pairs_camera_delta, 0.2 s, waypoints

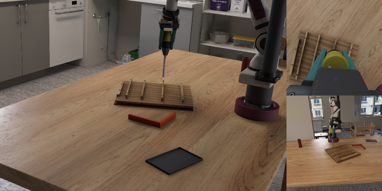R 97 -213 1754, -9 80 60, 99 3 12, 38. Camera 567, 6 -94 -32

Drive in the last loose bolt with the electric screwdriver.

position x=+2 y=-5 z=+22 rotation rx=+0.5 ry=+0.4 rz=+0.1 grip=-10
